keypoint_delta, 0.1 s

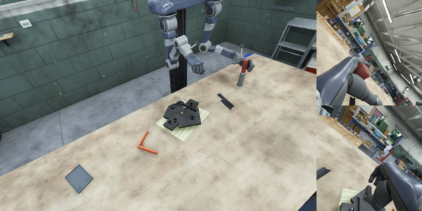R 195 553 840, 14 96 -23, 49 -27 -83, 1, tips 17 35 106, 18 59 107, 7 44 74, -10 40 66, -21 39 60. L 538 613 1003, -70 -16 -70, -72 9 69, 96, tips 16 11 124, 21 -105 124, 4 -105 126, -12 -104 122, -28 -100 105. Base. Camera 829, -8 68 73, 99 12 0

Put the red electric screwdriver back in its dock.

R500500500497502503502499496t500500500i500500500m500500500r500500500l500500500 L499499499499501500499501500t500501500i500500500m500499499r500498500l500495497 B500500500
